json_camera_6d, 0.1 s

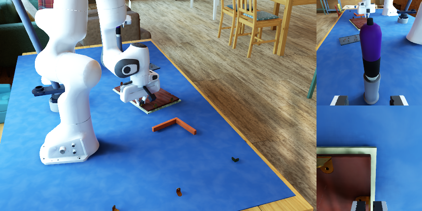R -82 -16 1522, 0 86 52, -80 31 -51, 9. L -278 -550 2236, 18 72 -67, -98 11 -15, 50. Camera 758, -2 -87 -49
{"right": {"position": [-0.082, -0.016, 1.522], "rotation": [0.597, 0.415, -0.687, -0.802, 0.308, -0.512], "gripper": 0.009}, "left": {"position": [-0.278, -0.550, 2.236], "rotation": [0.040, -0.682, -0.730, -0.983, 0.106, -0.153], "gripper": 0.050}}

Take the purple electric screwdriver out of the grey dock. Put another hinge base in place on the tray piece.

{"right": {"position": [-0.082, -0.020, 1.520], "rotation": [0.597, 0.415, -0.686, -0.802, 0.308, -0.512], "gripper": 0.015}, "left": {"position": [-0.278, -0.549, 2.234], "rotation": [0.040, -0.688, -0.724, -0.983, 0.104, -0.154], "gripper": 0.050}}
